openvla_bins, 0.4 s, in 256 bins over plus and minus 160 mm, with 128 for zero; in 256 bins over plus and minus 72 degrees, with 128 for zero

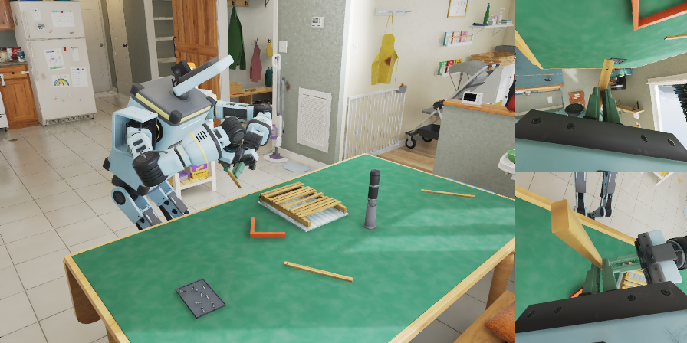R -117 -17 1552, -16 61 78, 33 -71 62, 6. L -89 15 1600, -33 71 -63, 82 -12 -56, 7. Base. Camera 804, 0 -93 -37

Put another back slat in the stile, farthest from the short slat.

128 128 128 128 128 128 1 128 128 128 128 128 128 57 128 128 128
